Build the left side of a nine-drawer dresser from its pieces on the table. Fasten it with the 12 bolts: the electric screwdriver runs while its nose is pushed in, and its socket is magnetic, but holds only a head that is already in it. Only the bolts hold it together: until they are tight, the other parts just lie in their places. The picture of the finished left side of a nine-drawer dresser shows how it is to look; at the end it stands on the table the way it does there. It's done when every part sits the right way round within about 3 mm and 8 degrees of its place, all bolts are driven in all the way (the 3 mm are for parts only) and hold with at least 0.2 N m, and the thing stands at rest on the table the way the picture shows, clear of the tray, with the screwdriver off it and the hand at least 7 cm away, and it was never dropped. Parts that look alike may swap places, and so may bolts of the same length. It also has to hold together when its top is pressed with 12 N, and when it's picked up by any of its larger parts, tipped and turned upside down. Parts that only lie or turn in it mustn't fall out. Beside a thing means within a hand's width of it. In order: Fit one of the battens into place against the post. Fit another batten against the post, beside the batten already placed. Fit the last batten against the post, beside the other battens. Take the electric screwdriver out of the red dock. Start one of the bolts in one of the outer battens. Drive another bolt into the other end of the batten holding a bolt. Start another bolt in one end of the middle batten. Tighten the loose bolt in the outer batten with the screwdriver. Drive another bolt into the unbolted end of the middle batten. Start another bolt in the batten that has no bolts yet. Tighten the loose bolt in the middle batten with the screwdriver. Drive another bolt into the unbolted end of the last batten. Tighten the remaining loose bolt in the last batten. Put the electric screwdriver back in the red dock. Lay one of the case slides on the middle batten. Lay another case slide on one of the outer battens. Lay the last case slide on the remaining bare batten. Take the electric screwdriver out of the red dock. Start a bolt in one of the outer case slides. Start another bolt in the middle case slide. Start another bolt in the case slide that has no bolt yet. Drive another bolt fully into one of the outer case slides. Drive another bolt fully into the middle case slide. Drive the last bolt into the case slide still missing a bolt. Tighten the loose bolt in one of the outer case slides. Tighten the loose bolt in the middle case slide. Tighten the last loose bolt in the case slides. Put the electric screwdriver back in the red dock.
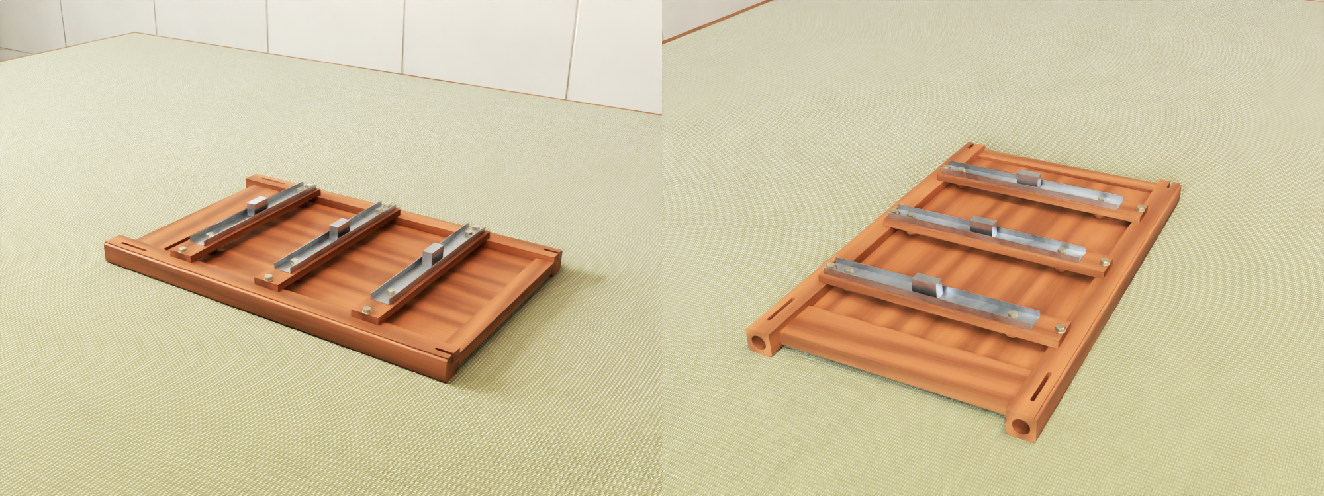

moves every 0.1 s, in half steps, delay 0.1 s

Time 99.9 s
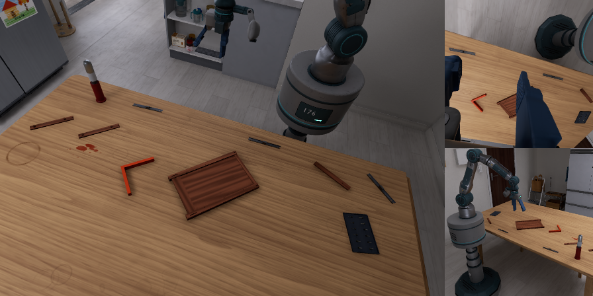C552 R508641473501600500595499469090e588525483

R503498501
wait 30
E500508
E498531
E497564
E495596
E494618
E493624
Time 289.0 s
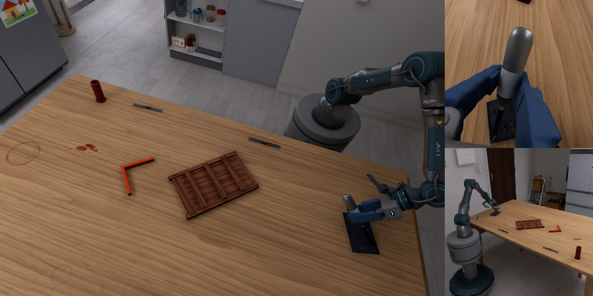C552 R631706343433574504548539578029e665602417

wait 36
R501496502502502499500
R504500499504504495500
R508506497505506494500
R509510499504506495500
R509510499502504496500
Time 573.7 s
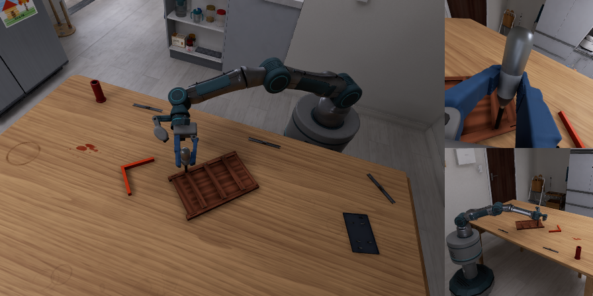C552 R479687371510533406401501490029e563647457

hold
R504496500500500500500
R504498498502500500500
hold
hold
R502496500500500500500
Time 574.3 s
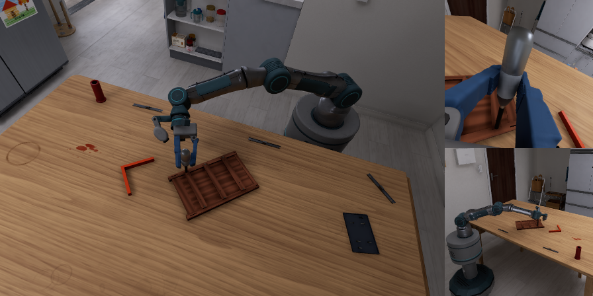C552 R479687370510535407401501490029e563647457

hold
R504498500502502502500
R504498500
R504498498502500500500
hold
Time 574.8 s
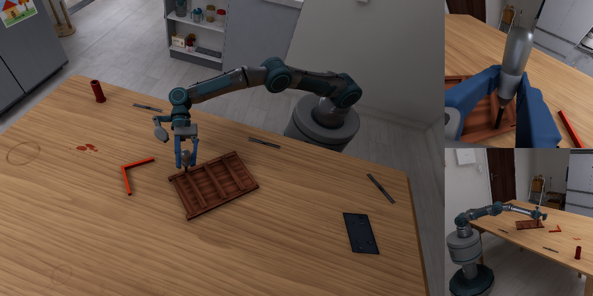C552 R479687370509536407400500491029e563645456

R502498500500500500500
R504496500
hold
R504496498502500500500
hold
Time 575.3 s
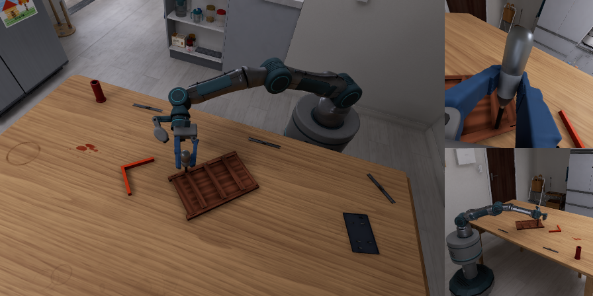C552 R479687369509538408400500491029e563646456

R504496500
R504496500500500500500
hold
R504496498
R504496498500500500500
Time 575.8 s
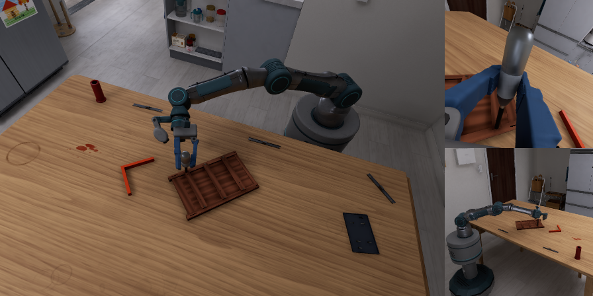C552 R479687369509539409400501490029e563647455

R504496498502500500500
R504496498
hold
R504496500500500502500
hold
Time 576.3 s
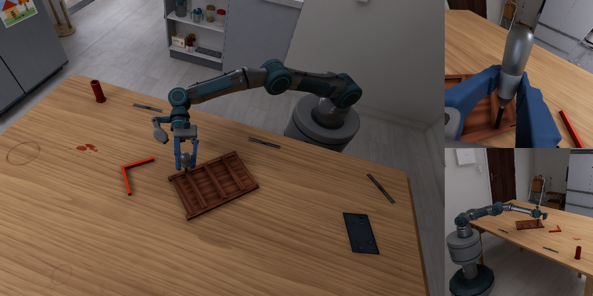C552 R479688368509541409400501490029e563647455

hold
hold
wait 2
R502496500500500500500
hold
R504496498502500502500
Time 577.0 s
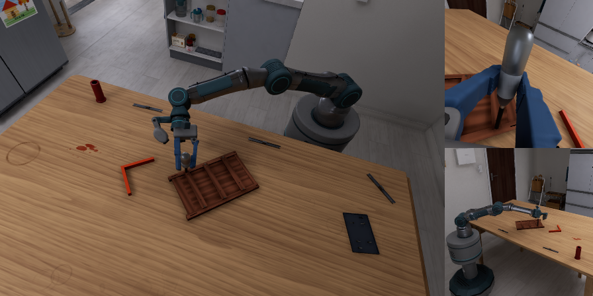C552 R479688368509541409400501490029e563647455

R504498498502500502500
R504498498504500500500
R504498498504500500500
R504498498504500500500
hold
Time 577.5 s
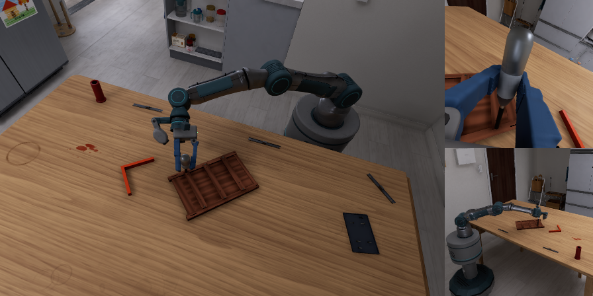C552 R479688367509544410400501490029e563647454

R504498500504500500500
R504498498
R504498498504500500500
R504498500504500500500
R506498501
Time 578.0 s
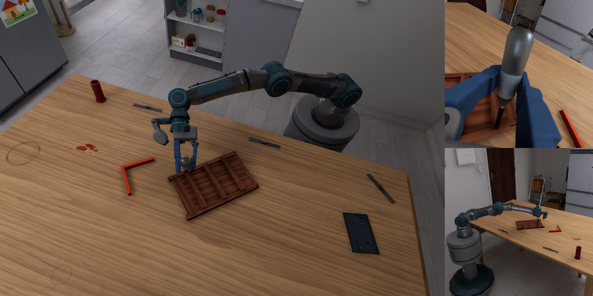C552 R479689366509547412400501490029e563648453

R506498501504500502500
R504498498
R504498498504500500500
R504498498504500500500
R504498498504500500500
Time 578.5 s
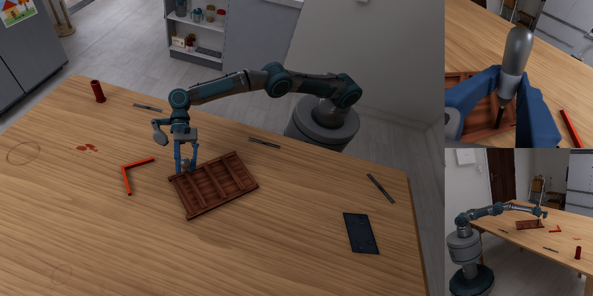C552 R479689365509549413400500490029e564648452

hold
R506498501504500500500
R506498499
R506498499504500500500
R504496498504500500500
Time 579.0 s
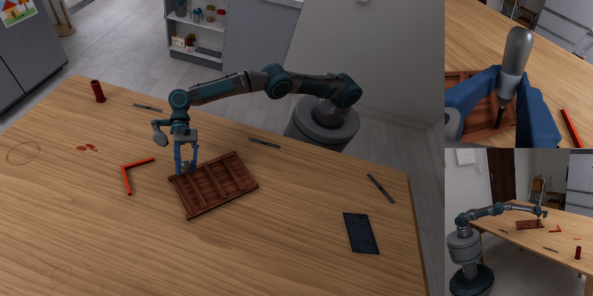C552 R479690365508552415400500491029e564649451

R504496498
R504496498504500500500
R506492499
R506482497502500502500
R504472496
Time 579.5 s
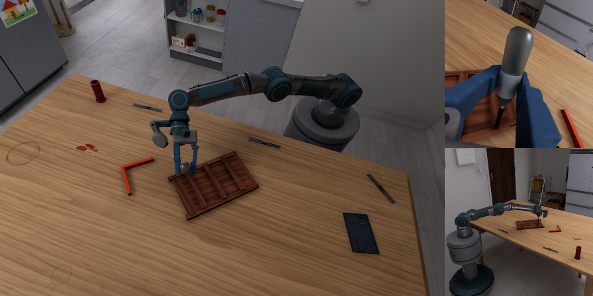C552 R479690363508555417400501491029e564651450

R504468496
R504470496
R506474499
R508486501
hold
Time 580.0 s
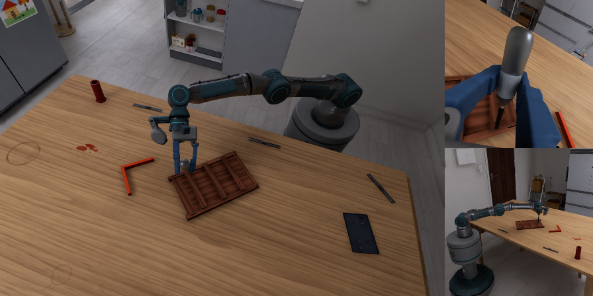C552 R479684362508556417400500490029e563654449

hold
hold
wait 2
B500499500
B500491500
B500478500
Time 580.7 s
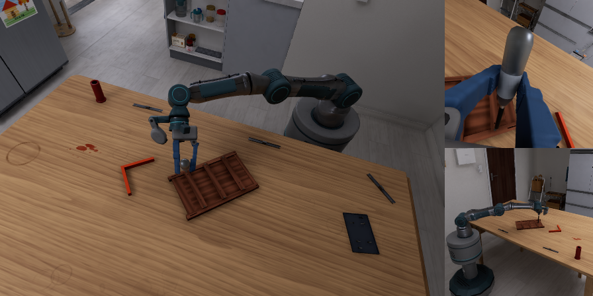C552 R479683362508556417400500490029e563653449

B500464500
B501453500
B501445500
B501441500
B501440499
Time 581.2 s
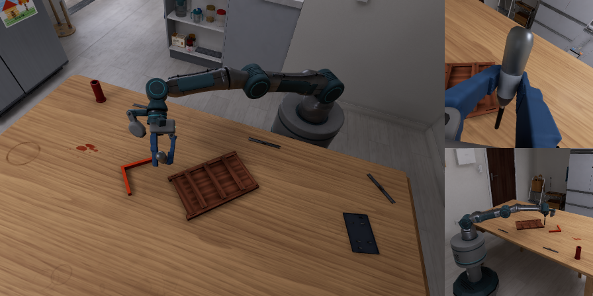C552 R457684369508556417400500491029e544654455

B500443499
B500451500
B500462500
B500475500
hold
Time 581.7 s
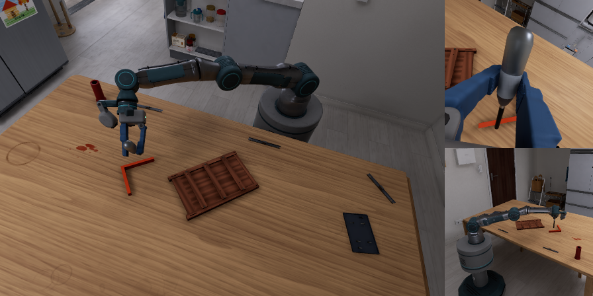C552 R432684377508555417400500490029e517653464

hold
hold
hold
hold
hold
